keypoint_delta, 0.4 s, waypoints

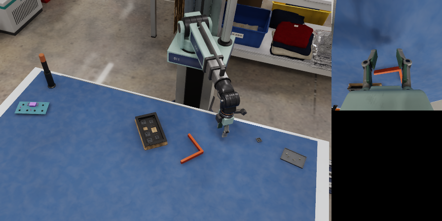R 308 1315 1035, -2 100 0, 30 1 -95, 49. Base. Camera 1390, 1 75 66, 100 -1 0

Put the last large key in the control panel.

R668520494503500501503500501 B500500500
